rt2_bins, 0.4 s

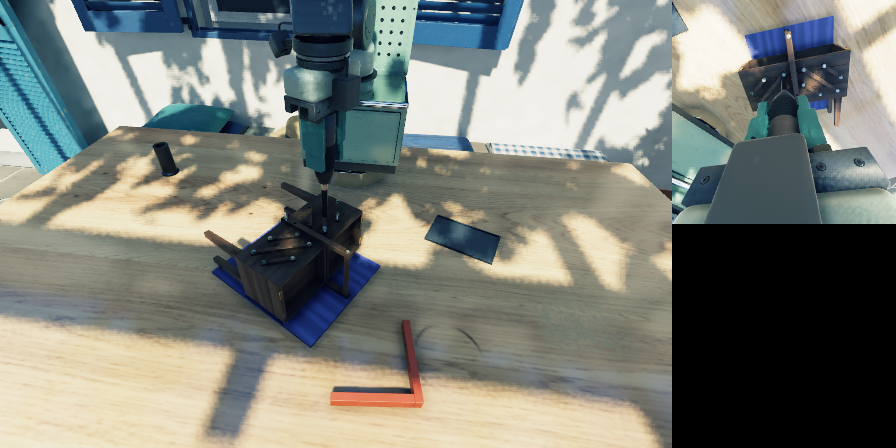R 410 -8 272, 1 1 -100, 87 -49 0, 32. Camera 816 61 502, -74 -9 -66, -14 99 1

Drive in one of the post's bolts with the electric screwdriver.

0 127 128 113 128 128 128 194
